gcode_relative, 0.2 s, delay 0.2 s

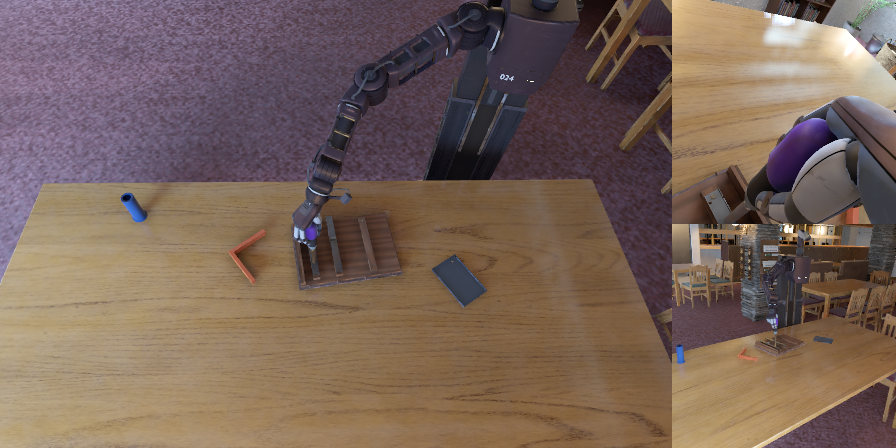R 614 -480 183, 15 18 -97, 78 -62 0, 23, tips 12 21 104, 19 56 105, 5 57 104, -9 36 47, -18 35 42. Base. Camera 1162 -314 1180, -52 -9 -85, -21 98 2

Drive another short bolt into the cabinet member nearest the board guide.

G91 G1 X-0.4 Y-0.1 Z0.0 A0.0 B0.0 C0.0 S7.9
